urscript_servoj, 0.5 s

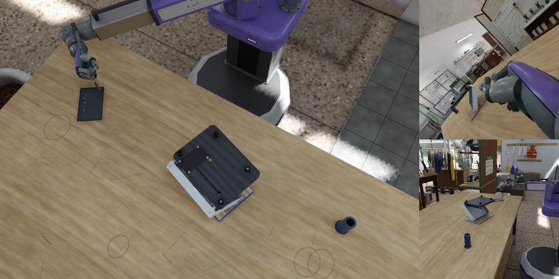R joints 45 79 205 89 -108 -15, 601 -262 179, -16 99 -2, 98 16 9, 0, tips 34 65 102, 18 32 74, 6 29 74, -9 26 68, -19 28 69. Torso joints 545. Base. Camera 1023 477 1300, -33 -22 -92, -53 85 -2
servoj([0.7886, 1.3864, 0.205, 1.5492, -1.8764, -0.2678])
rq_move(255)
set_thumb([0.034, 0.065, 0.102])
set_index([0.018, 0.032, 0.074])
set_middle([0.006, 0.029, 0.074])
set_ring([-0.009, 0.026, 0.068])
set_little([-0.019, 0.028, 0.069])
set_torso([0.545])
set_base([0.000, 0.000, 0.0000])

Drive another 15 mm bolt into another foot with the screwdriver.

servoj([0.7808, 1.4021, 0.205, 1.5346, -1.8419, -0.2247])
set_thumb([0.033, 0.067, 0.101])
set_index([0.019, 0.031, 0.073])
set_ring([-0.008, 0.026, 0.064])
set_little([-0.018, 0.028, 0.052])
